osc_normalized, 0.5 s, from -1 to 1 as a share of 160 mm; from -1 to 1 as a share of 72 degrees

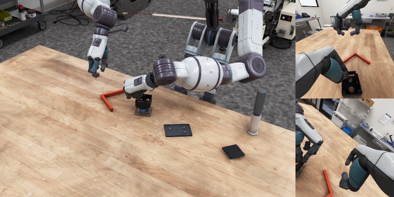R 748 -184 935, 0 0 -100, 98 18 0, 16, tips 24 33 133, 25 84 135, 9 54 93. L 711 -16 858, -40 -23 -88, -57 82 4, 0, tips 22 -47 153, 26 -63 155, 9 -56 79. Base. Camera 1772 676 1699, -71 -42 -56, -52 85 3

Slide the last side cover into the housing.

[0.000, 0.000, 0.000, 0.000, 0.000, 0.000, 0.72, 0.000, 0.000, 0.000, 0.000, 0.000, 0.000, 0.000, 0.000, 0.000, -0.002, 0.005, -0.014, 0.000, 0.000, 0.000, 1.00, 0.000, 0.000, 0.000, 0.000, 0.000, 0.000, 0.000, 0.000, 0.000, 0.000, 0.000, 0.000]
